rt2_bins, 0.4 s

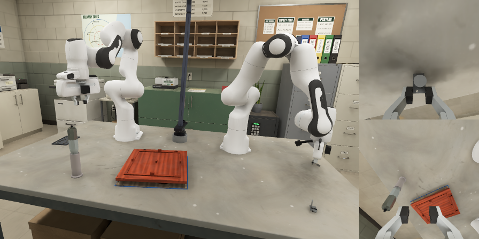R 431 -399 309, 0 0 -100, -94 34 0, 32. L 158 765 37, 0 0 -100, -92 38 0, 19. Camera 1290 263 494, -95 -20 -25, -21 98 3

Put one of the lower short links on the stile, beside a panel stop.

0 128 128 128 128 128 128 152 128 128 147 128 128 128 255
